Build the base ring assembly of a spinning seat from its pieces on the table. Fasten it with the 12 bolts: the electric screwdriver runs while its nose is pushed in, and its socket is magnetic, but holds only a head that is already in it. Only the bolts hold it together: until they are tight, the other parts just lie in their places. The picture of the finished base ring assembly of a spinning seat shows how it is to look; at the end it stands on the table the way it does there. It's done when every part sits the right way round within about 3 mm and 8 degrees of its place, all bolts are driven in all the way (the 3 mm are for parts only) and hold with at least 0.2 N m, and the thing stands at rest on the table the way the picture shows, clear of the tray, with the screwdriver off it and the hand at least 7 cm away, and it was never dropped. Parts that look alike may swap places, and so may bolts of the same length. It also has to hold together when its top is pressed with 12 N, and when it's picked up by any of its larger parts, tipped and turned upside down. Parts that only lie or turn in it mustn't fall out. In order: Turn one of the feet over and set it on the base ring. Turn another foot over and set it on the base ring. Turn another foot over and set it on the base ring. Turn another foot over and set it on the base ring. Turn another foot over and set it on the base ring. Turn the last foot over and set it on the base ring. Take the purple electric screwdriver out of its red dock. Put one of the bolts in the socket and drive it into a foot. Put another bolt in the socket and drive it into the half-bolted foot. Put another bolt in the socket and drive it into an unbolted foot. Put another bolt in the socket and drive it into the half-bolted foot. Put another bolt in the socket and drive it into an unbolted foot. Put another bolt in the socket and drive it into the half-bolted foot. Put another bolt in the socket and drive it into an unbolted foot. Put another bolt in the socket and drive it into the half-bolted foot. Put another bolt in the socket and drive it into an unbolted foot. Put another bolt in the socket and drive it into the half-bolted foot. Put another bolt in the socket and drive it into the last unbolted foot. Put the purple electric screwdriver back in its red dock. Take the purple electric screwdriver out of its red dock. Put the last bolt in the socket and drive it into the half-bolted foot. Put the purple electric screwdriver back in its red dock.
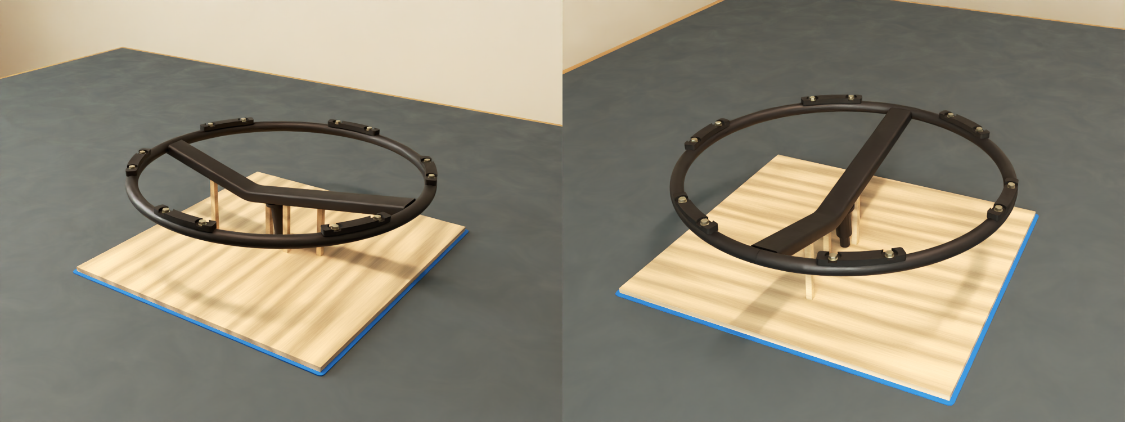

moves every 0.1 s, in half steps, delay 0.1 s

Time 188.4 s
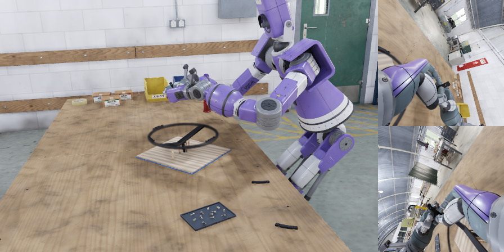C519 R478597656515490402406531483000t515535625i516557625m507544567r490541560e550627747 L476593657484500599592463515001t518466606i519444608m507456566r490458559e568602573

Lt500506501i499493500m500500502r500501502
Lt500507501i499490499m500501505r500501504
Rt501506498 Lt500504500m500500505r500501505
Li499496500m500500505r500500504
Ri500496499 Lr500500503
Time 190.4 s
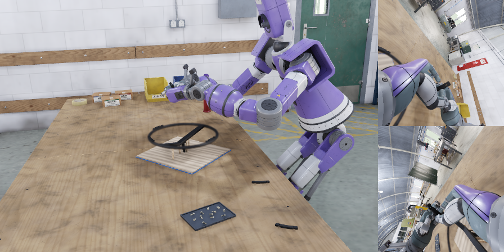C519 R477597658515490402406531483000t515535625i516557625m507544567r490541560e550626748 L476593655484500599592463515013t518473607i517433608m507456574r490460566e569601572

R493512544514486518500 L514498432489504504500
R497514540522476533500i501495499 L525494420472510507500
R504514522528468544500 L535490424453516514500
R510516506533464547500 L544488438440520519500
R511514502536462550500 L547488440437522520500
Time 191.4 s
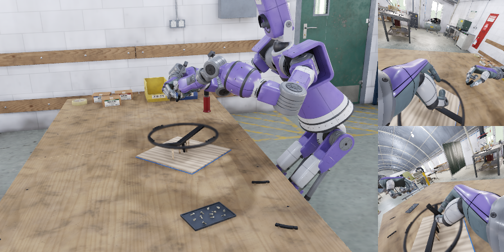C519 R482608667544561434425485436000t515535624i516558626m507544567r490541560e537612749 L497592621499577564600497505013t518473607i517433608m507456574r490460566e584581557

R517514496536464550500 L550498446432518507500
R518516497536464550500 L550498446431518506500
R518518497536462550500 L552496447432516504500
R518520497534462552500 L547494453441512504500
R518520495534462552500 L535496467458508503500
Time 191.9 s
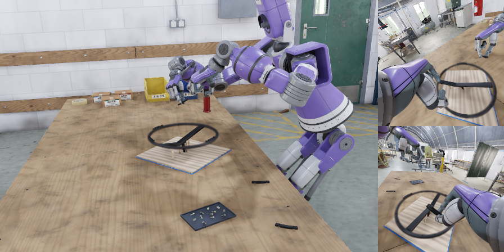C519 R485613667524592470459482411000t515535624i516558626m507544567r490541560e532605747 L510592605500599511600501491013t518473607i517433608m507456574r490460566e589574554

R518522495536462550500 L521498482476506500500
R518524495536462550500 L508500494489504498500
R515534498530470542500
R511548499520480528500 L499500502500500500500
R507554501511488515500 L500500500
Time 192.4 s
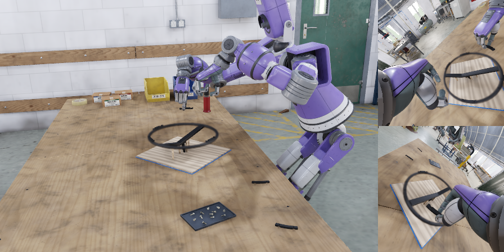C519 R488622668490600499490498401000t515536624i516558626m507544567r490541560e531603747 L513592603500600500599500488013t518473607i517433608m507456574r490460566e589573554

R503546500
R500528500
R500514500500500500500
hold
hold
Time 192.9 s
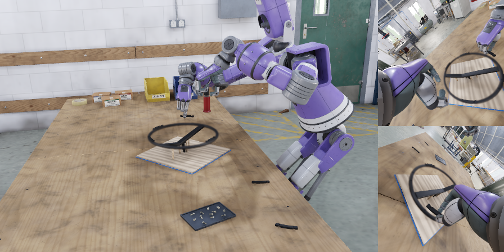C519 R488628668488599501493500400000t515536624i516558626m507544567r490541560e533606748 L513592602500600500599500488013t518473607i517433608m507456574r490460566e589573554

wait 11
R500506500498500499500
R501514498500502497500
R501524498500502494500
R500528497498502493500t501505499
R498524499
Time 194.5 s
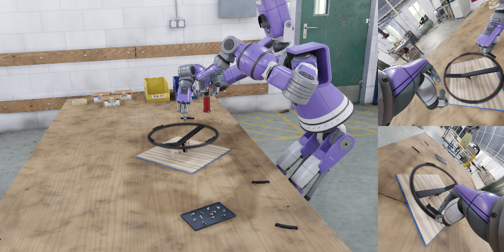C519 R489633668491600500491500400000t515535624i516558626m507544567r490541560e534608747 L513592602500600500599500488013t518473607i517433608m507456574r490460566e589573554

R498516499498500496500
hold
hold
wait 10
R500502500
R500504500
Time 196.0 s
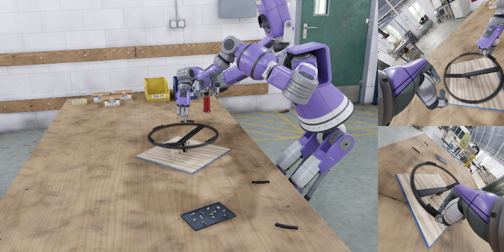C519 R488635667493600500491499400000t515536624i516558626m507544567r490541560e534609747 L513592602500600500599500488013t518473607i517433608m507456574r490460566e589573554

R500506500
R500506500
R502506501
hold
hold
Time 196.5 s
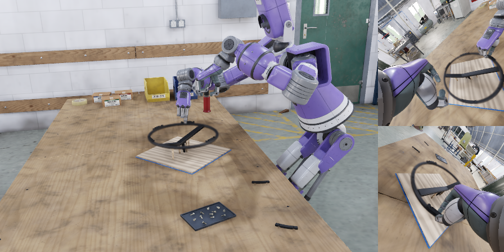C519 R489636668493600500491499400000t515536624i516558626m507544567r490541560e535609747 L513592602500600500599500488013t518473607i517433608m507456574r490460566e589573554

Ri500496498
hold
hold
Ri501495499
hold
